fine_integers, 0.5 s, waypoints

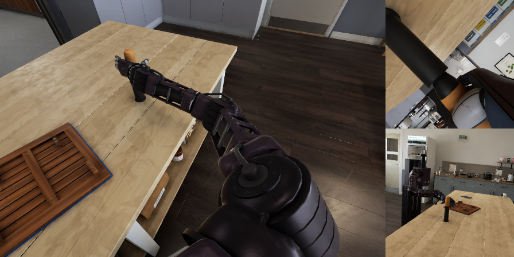R 688 -423 914, 57 -81 -9, 80 58 -17, 81, tips 13 -11 103, 17 88 104, 3 90 105, -11 90 102, -24 88 86. Base. Head -51 50. Camera 100 -62 1299, 41 -50 -77, -77 -63 0
68770,-42280,91374,6657,16023,-8465,8060,1255,-1111,10303,1724,8844,10444,335,8961,10543,-1089,8971,10244,-2373,8772,8584,0,0,0,-8855,8729

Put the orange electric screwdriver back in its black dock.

65722,-38179,92579,6663,16010,-8481,8060,1263,-1098,10314,1717,8868,10455,347,9015,10482,-1086,8973,10246,-2342,8759,8625,-11,-5,1,-8853,8729
